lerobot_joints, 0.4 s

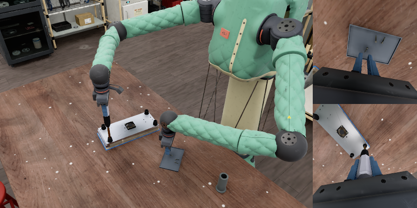R joints 75 35 -78 91 -102 93 88, 854 -133 241, 0 0 -100, 55 83 0, 29. L joints 64 40 -91 110 -116 80 -161, 655 103 34, 0 0 -100, 81 59 0, 15. Torso joints 755. Base. Camera 1261 790 1061, -48 -62 -62, -79 61 0
{"right_j1.pos": 75.3, "right_j2.pos": 34.6, "right_j3.pos": -77.9, "right_j4.pos": 90.9, "right_j5.pos": -102.4, "right_j6.pos": 93.5, "right_j7.pos": 88.2, "right_grip.pos": 27, "left_j1.pos": 63.9, "left_j2.pos": 39.6, "left_j3.pos": -91.3, "left_j4.pos": 109.6, "left_j5.pos": -115.7, "left_j6.pos": 80.2, "left_j7.pos": -161.5, "left_grip.pos": 14, "t1.pos": 754.6, "forward.pos": 0.0, "left.pos": 0.0, "turn_left.pos": 0.0}

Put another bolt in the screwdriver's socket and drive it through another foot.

{"right_j1.pos": 75.2, "right_j2.pos": 34.4, "right_j3.pos": -78.0, "right_j4.pos": 90.6, "right_j5.pos": -102.6, "right_j6.pos": 93.3, "right_j7.pos": 88.1, "right_grip.pos": 17, "left_j1.pos": 63.9, "left_j2.pos": 39.6, "left_j3.pos": -91.3, "left_j4.pos": 109.6, "left_j5.pos": -115.7, "left_j6.pos": 80.2, "left_j7.pos": -161.5, "left_grip.pos": 14, "t1.pos": 754.6, "forward.pos": 0.0, "left.pos": -0.1, "turn_left.pos": 0.0}
